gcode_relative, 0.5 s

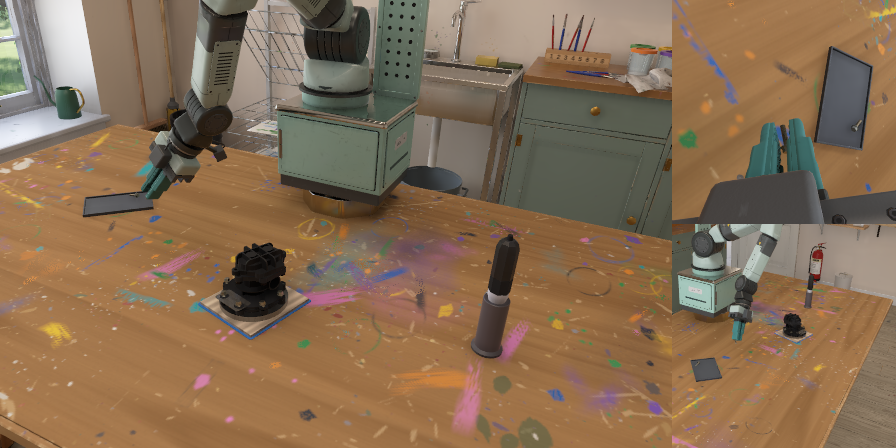R 322 -289 89, 18 -58 -80, -32 -80 51, 11. Camera 1057 463 545, -80 -37 -47, -43 90 3

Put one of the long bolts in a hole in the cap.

G91 G1 X-23.4 Y-43.7 Z-12.8 A2.9 B-9.7 C-17.9 S0.3
